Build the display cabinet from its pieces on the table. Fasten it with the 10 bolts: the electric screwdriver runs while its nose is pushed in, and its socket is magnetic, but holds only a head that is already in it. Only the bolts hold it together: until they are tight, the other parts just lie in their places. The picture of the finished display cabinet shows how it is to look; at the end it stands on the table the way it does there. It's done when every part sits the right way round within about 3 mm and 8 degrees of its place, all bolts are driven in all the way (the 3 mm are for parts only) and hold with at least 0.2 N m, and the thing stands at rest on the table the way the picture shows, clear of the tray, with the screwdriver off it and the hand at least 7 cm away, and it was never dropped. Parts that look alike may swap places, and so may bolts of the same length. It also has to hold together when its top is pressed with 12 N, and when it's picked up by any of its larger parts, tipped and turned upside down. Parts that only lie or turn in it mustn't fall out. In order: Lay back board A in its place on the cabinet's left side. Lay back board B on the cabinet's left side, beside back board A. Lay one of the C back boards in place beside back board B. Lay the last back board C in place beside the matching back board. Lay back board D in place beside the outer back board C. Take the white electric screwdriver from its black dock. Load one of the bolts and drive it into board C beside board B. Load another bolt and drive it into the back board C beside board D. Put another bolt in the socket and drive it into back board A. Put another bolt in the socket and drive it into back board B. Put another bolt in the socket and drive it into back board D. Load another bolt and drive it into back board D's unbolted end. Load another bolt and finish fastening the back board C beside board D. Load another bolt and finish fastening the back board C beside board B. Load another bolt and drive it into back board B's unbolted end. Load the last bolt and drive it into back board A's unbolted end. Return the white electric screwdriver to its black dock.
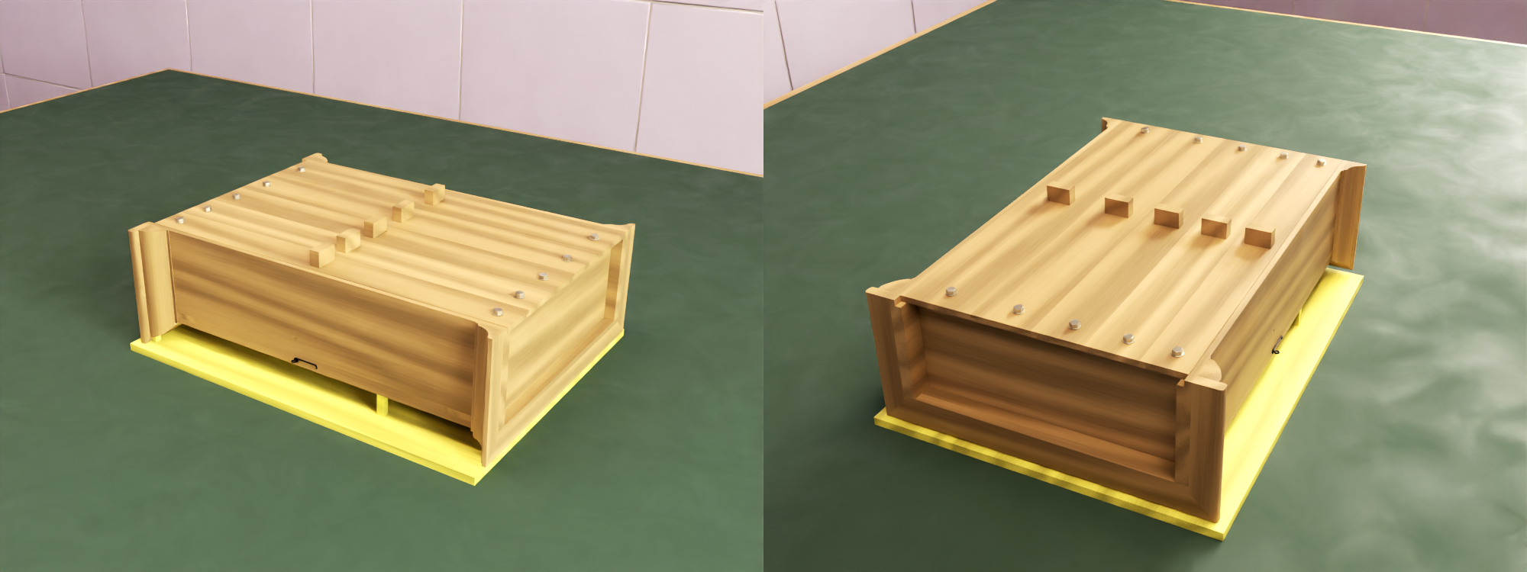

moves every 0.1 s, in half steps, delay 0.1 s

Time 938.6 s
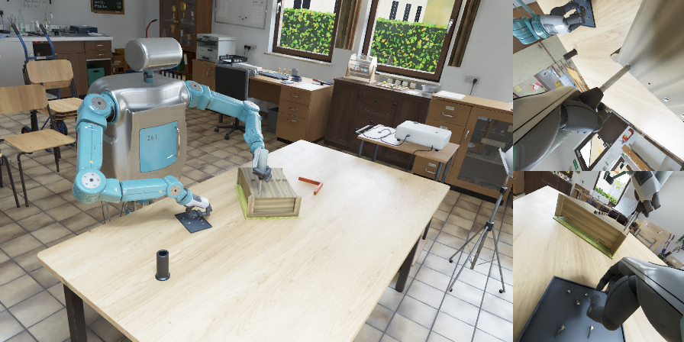C524 R460706586500596527595491530004t517533607i518561608m506544574e377650528 L533659599581530449558470575000t537435601i519466573m505466571e500627711

hold
L499510502m501491483
hold
Li502491482
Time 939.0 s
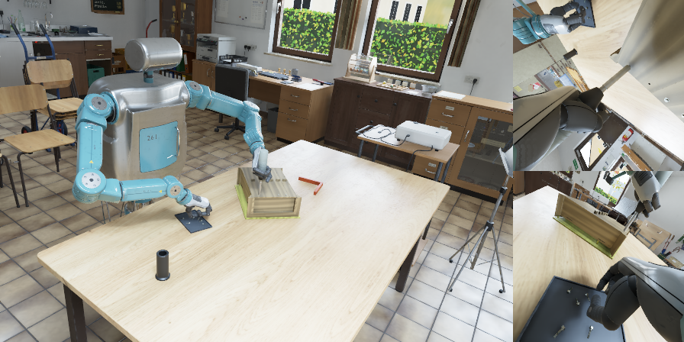C524 R460706586500596527595491530004t517533607i518561608m506544574e377650528 L533659599581530449558470576000t536435603i519466573m505466571e500627711

Lt497495497
L499510504m502492483
Li503491482
L499510502
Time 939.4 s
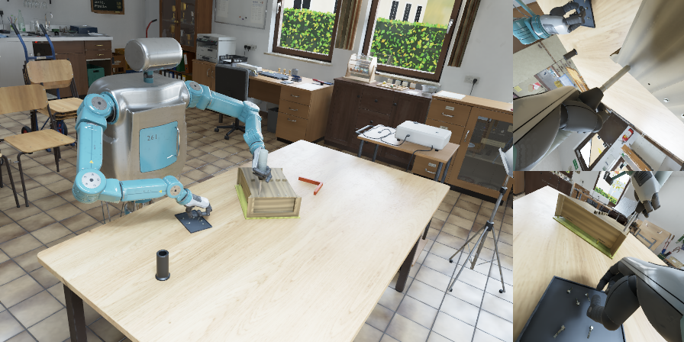C524 R460706586500596527595491530004t517533607i518561608m506544574e377650528 L532659599581530449558470576000t536435602i519466573m506466571e500627711

L499510502
Lt497495497
L499510504
hold
